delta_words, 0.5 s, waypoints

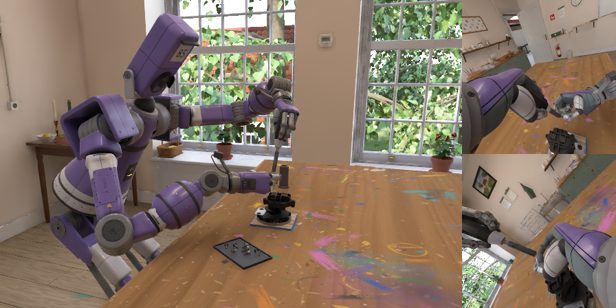R 130 328 1124, 57 10 81, 82 0 -58, 0, tips 18 41 105, 19 52 106, 7 45 63, -10 43 56. L 155 212 1158, -18 93 -33, -34 26 91, 22, tips 15 -27 124, 23 -64 125, 6 -63 126, -10 -43 56. Base. Camera 1256, 0 22 97, 100 1 0

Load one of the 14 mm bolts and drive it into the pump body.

R up 1t501504497i500497499m500500501r500499500 L up 2 ccw 3 tipleft 1 close 15t505471490i498517494m500511495r500501500 B500500500
